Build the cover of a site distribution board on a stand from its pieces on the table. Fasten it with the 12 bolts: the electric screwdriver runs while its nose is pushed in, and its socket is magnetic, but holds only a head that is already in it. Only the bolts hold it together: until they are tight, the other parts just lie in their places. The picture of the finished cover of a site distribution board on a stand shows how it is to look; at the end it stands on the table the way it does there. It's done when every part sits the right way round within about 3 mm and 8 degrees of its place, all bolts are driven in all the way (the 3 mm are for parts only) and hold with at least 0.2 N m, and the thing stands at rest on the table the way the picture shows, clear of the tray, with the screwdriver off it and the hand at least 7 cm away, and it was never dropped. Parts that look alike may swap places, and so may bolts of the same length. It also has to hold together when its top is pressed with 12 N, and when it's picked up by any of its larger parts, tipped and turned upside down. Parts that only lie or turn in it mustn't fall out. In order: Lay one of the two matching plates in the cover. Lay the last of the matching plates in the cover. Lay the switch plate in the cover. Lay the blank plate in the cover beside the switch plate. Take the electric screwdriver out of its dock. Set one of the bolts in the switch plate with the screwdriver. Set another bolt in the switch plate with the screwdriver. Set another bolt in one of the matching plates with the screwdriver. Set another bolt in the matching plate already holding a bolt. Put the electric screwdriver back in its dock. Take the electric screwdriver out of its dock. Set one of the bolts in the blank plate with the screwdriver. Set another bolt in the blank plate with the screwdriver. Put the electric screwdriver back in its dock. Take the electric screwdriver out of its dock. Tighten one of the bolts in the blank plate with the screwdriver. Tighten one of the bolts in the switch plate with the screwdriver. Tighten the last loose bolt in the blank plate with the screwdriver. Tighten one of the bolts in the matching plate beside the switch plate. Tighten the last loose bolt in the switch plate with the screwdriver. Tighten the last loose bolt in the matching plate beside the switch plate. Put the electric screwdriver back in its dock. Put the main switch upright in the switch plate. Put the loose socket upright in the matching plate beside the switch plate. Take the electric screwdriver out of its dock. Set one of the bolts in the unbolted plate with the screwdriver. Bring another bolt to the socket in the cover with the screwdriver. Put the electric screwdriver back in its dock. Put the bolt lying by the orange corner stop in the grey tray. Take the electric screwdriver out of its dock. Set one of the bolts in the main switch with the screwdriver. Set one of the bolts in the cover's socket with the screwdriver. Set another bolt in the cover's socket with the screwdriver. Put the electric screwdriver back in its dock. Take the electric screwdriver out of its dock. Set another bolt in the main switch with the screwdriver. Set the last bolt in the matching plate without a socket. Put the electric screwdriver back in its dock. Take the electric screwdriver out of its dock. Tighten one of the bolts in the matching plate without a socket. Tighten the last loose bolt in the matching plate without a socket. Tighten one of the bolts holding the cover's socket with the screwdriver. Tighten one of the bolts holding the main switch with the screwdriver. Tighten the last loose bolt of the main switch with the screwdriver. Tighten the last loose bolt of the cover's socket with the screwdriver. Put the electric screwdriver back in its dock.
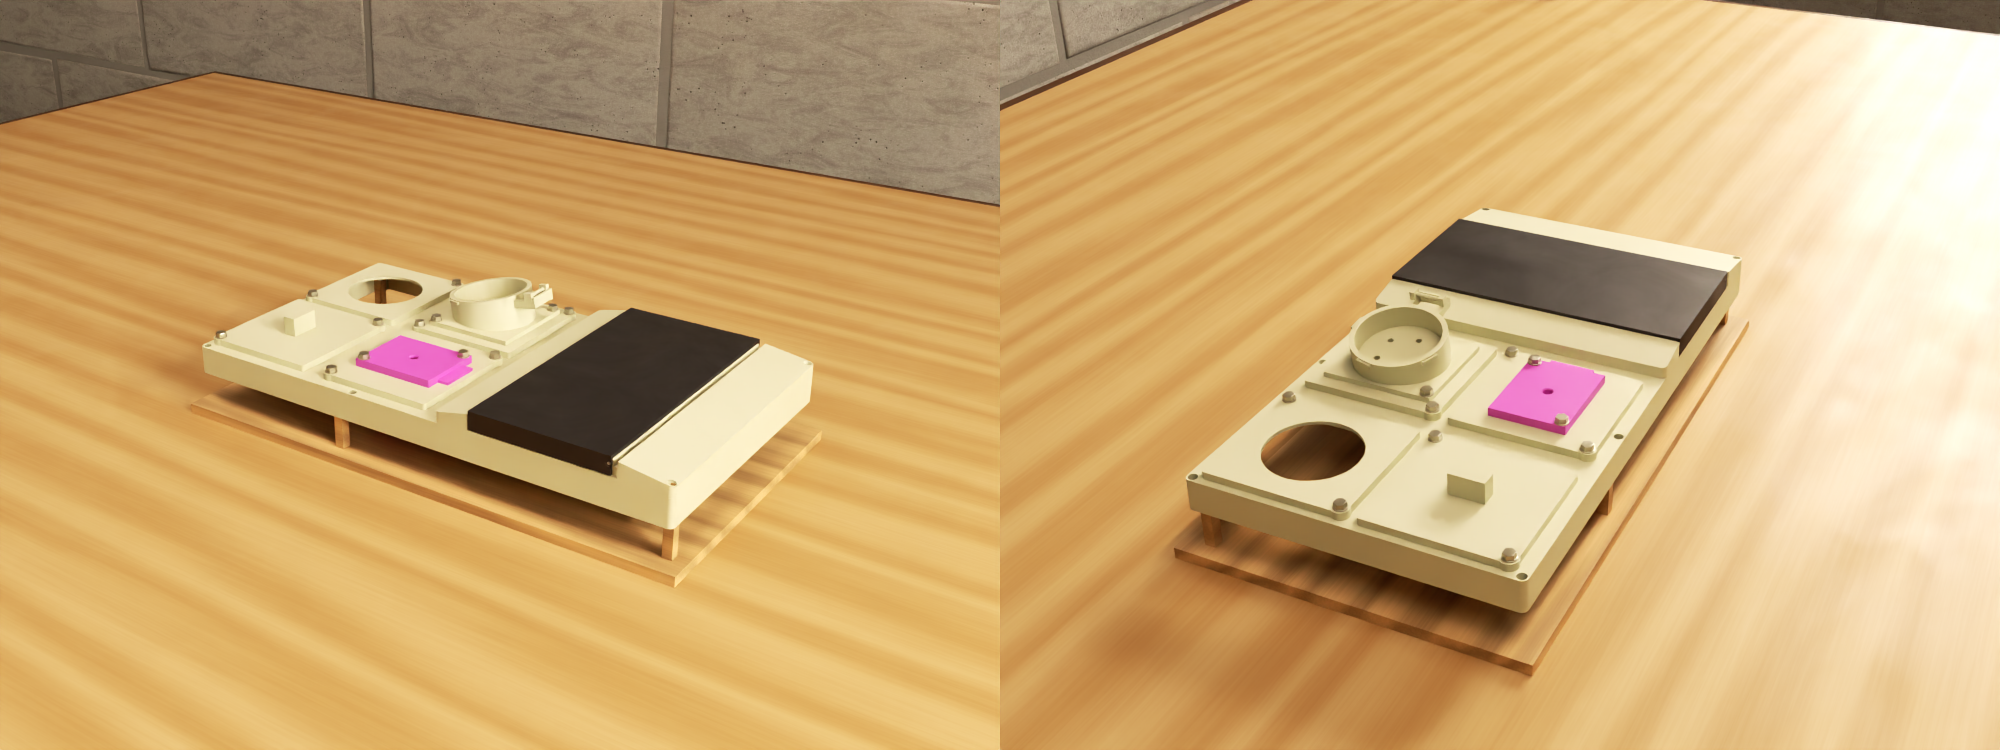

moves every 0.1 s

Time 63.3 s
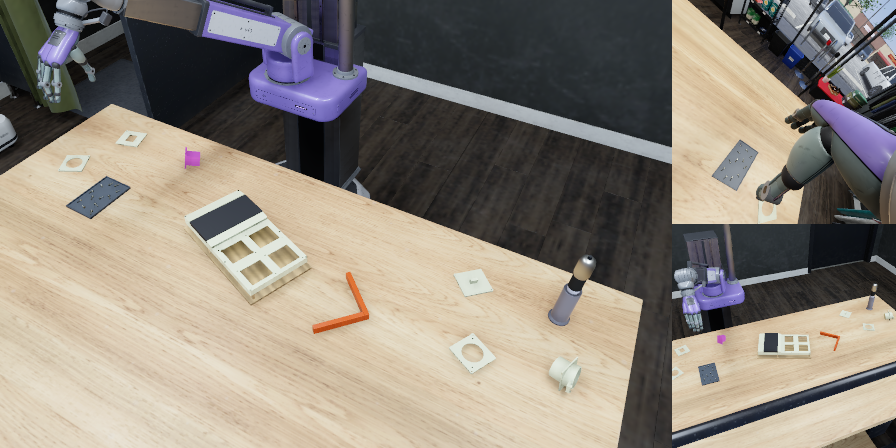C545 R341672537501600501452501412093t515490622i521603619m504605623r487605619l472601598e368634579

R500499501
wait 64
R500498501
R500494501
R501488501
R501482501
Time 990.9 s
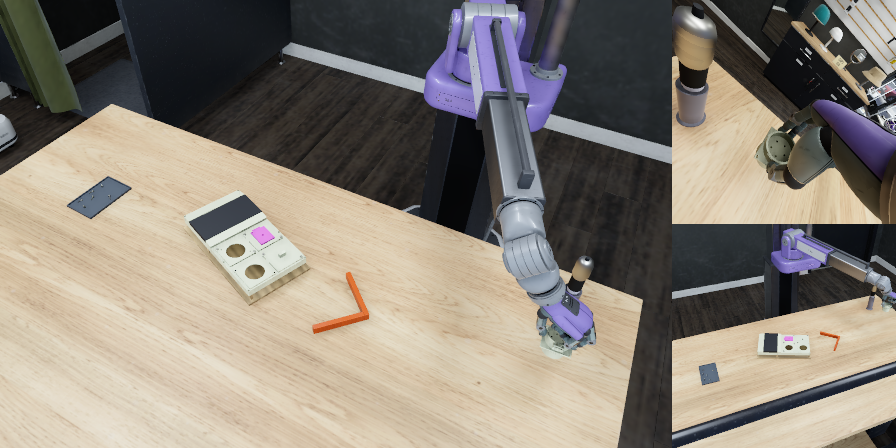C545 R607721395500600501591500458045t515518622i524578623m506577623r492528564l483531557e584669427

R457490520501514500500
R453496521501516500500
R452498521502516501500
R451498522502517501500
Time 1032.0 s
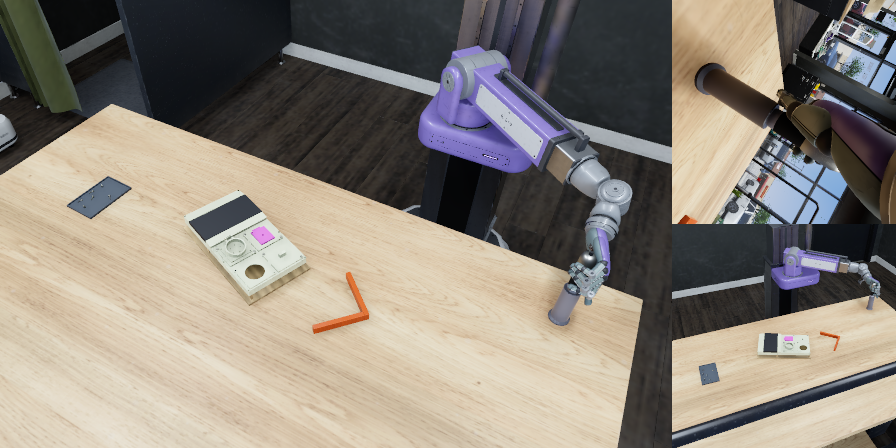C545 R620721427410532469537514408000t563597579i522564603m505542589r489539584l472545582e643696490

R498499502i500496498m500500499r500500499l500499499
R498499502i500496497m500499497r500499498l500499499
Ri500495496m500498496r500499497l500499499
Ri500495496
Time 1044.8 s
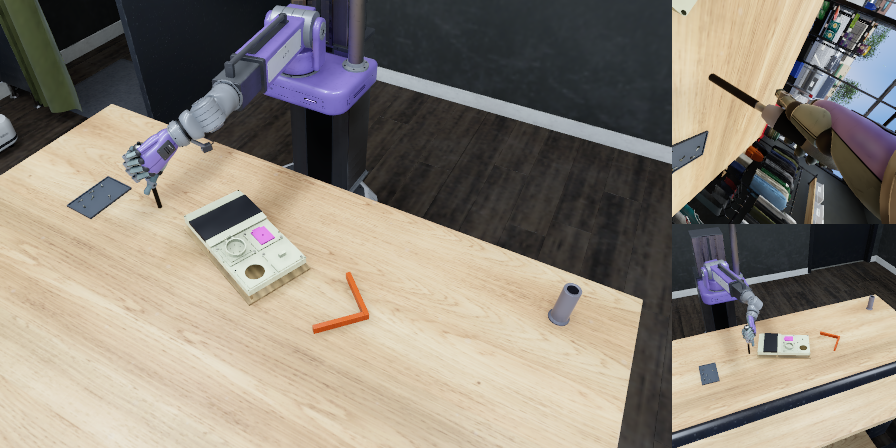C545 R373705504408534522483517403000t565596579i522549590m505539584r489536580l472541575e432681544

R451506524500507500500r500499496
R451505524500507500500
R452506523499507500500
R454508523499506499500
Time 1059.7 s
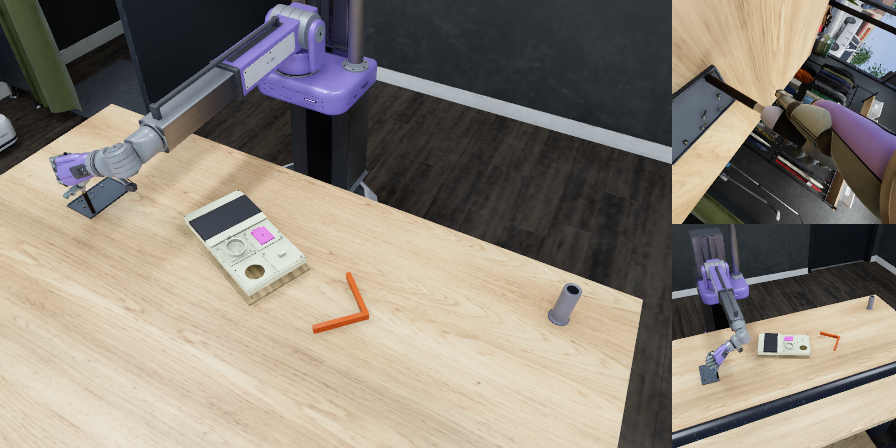C545 R329720520449532580420516443000t565596579i522547589m505538584r489536579l472540574e389696519

R501496500
R501494501m500499495
R500494503497501499500
R500497506495502499500
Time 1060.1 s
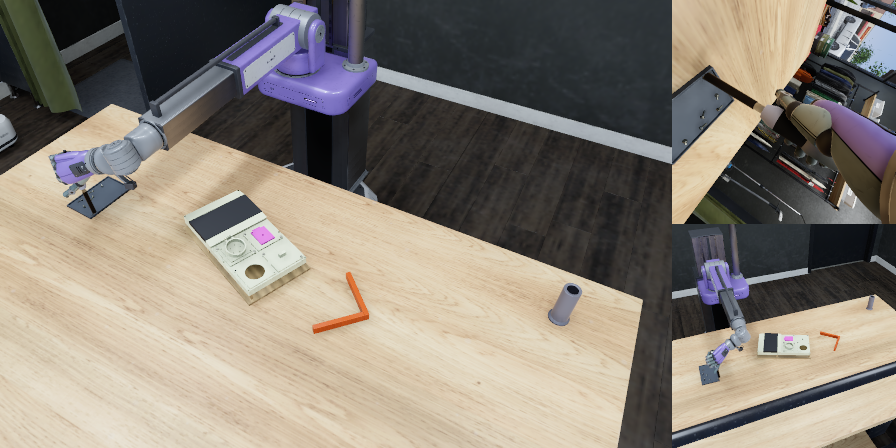C545 R330719521450534580419515443000t565596579i522547589m505538583r489536579l472540574e389694519

R500500511492504498500
R500501516489507497500
R500502519486508497500
R500504520485509496500
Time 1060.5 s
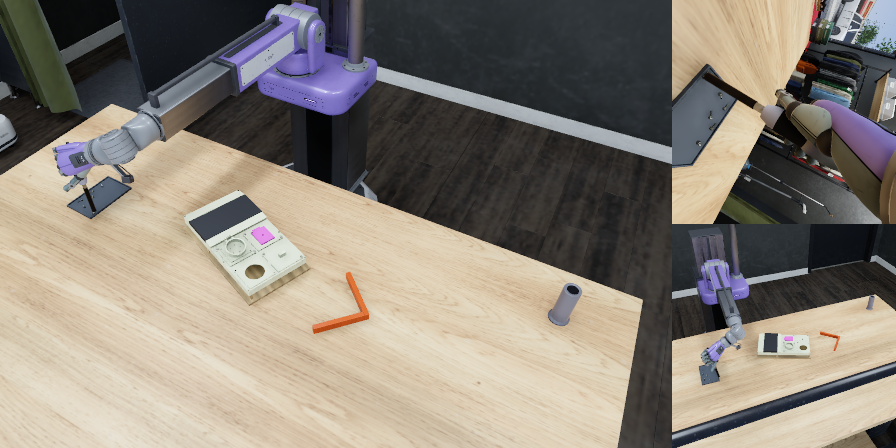C545 R330721527460549577414509449000t565596579i522547589m505538583r489536579l472540574e387691525

R501505520485509496500
R501506520485509496500
R502507520485508497500
R503508519485508497500
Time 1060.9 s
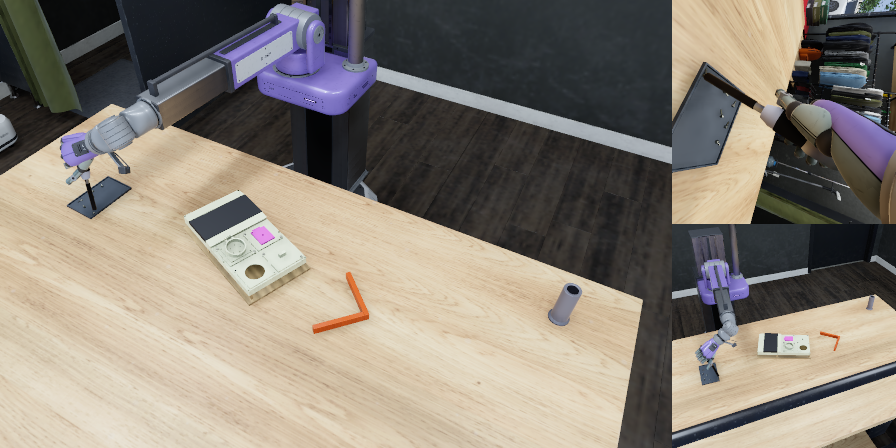C545 R331725535472567569409504459000t565596579i522547589m505538583r489536579l472540574e384688534

R504510517485509496500
R505511516485509496500
R505512515485509496500
R505513514485509496500
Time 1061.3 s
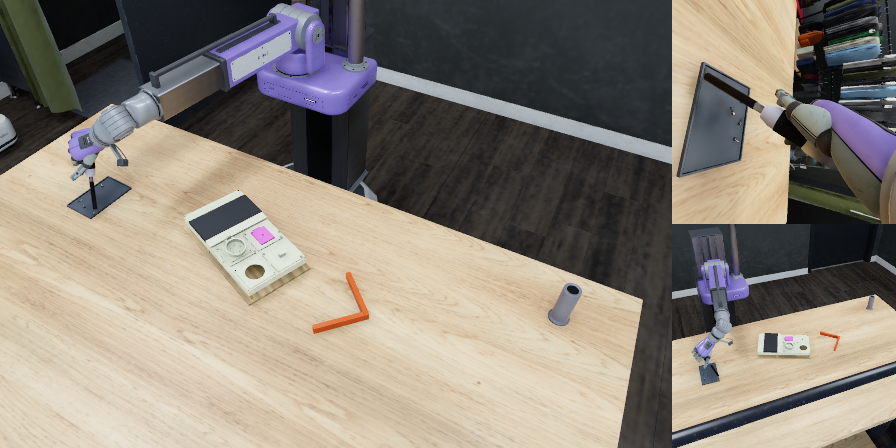C545 R334731541484582556404501471000t565596579i522547589m505538583r489536579l472540574e383688544

R505514513485508496500
R506515512485508496500
R507516512485509496500
R508516511485509497500
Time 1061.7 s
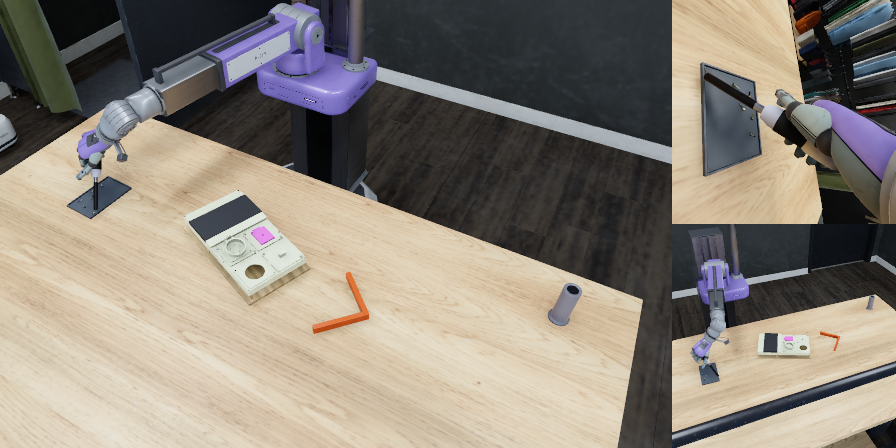C545 R337739545495592538401501483000t565596579i522547589m505538583r489536579l472540574e382691553

R508517511485509497500
R509517509485508497500
R507513507488506497500
R504509505492504498500
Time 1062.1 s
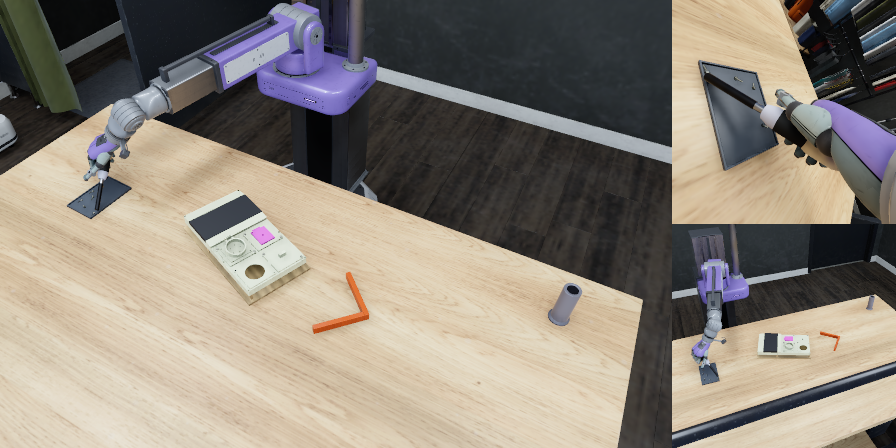C545 R340746548502598521400503494000t565596579i522547589m505538583r489536579l472540574e384695562

R502504503496503499500
R501500501
hold
hold
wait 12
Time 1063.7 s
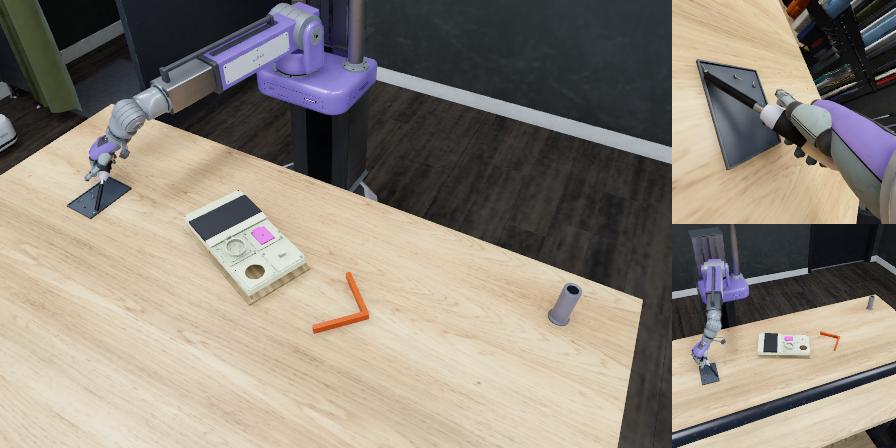C545 R340747548503598519400504495000t565596579i522547589m505538583r489536579l472540574e384696563

R499499500500501500500
R498500500500502500500
R498500499
R499500498
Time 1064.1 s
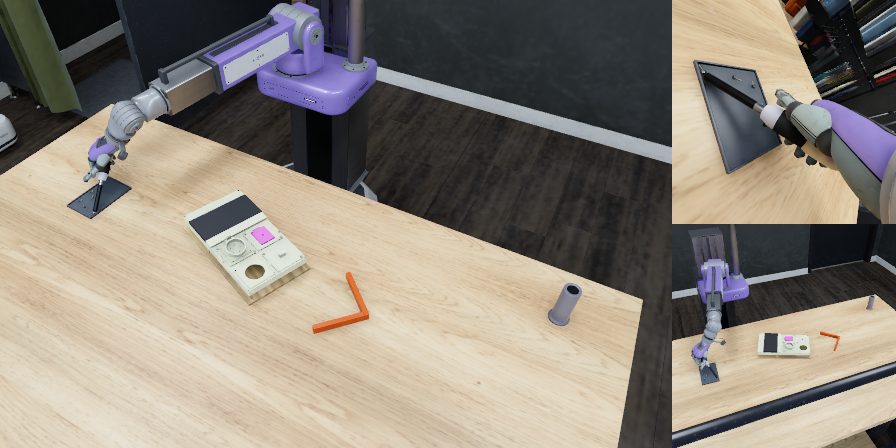C545 R340748547503598519400504497000t565596579i522547589m505538583r489536579l472540574e383696562

R500500498
R499499498
R499499498
R500499498500501501500
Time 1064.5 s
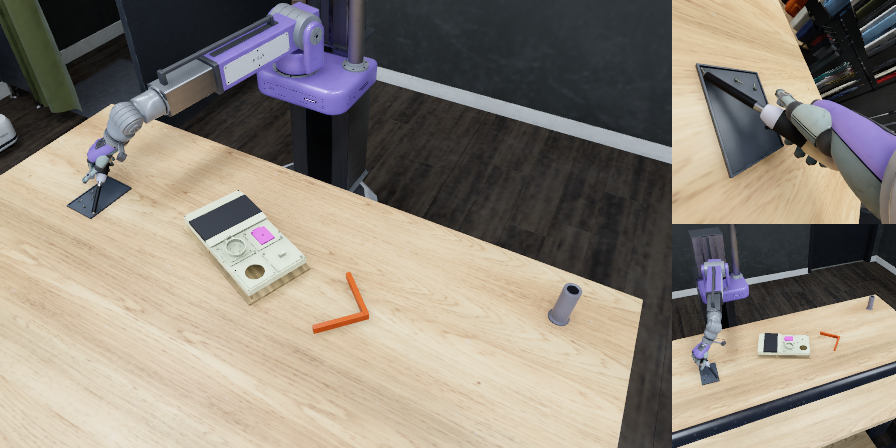C545 R339748546503598519400503497000t565596579i522547589m505538583r489536579l472540574e382696561

R505502498499504501500
R509505498497507500500
R510508499495509500500i500498496
R510511498494509501500
